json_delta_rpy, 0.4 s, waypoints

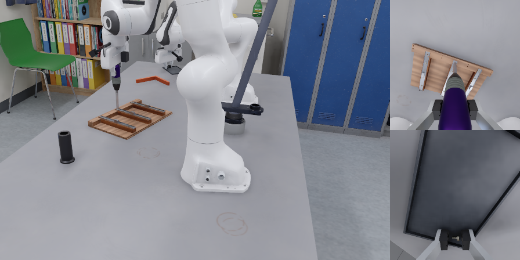R 472 -756 15, 0 0 -100, 49 87 0, 18. L 495 -3 196, -1 0 -100, 0 -100 0, 35. Camera -71 1325 632, 15 -89 -44, -98 -19 5

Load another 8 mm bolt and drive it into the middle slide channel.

{"right": {"position": {"x": 0.0, "y": 0.0, "z": 0.1}}, "left": {"position": {"x": -0.2, "y": 1.3, "z": 2.3}, "rotation": {"roll": 0.7, "pitch": -0.2, "yaw": -0.1}, "grip": 0.00}}
